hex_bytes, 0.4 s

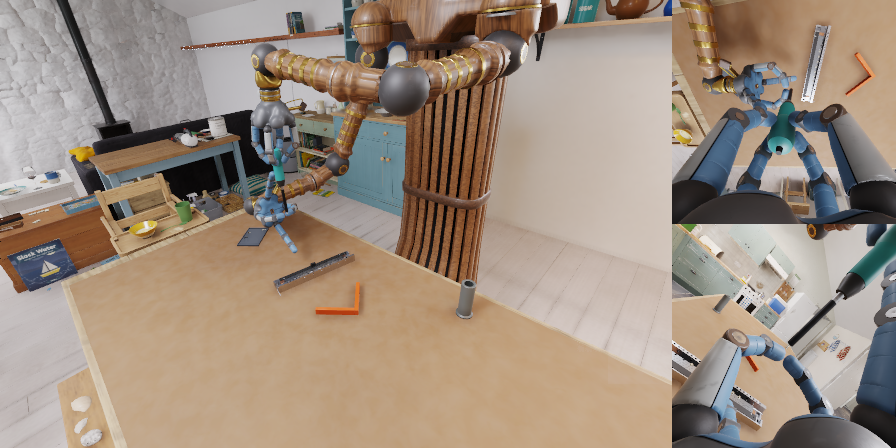R -214 523 1020, 62 -20 -76, -77 2 -63, 3, tips 0 -11 163, 146 0 158, 0 12 163, -143 0 160. L -211 315 1014, -7 100 7, 99 8 -12, 29, tips 0 22 177, 24 -4 179, -3 -26 180, -24 1 175. Base. Camera 737, -4 49 87, 100 7 0

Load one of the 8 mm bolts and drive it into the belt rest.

7CC8B86087F779E997FB98008008008008008008008008008008008007827F288A7FE80D8A6EDB800800800800800800800800800800800800800800800
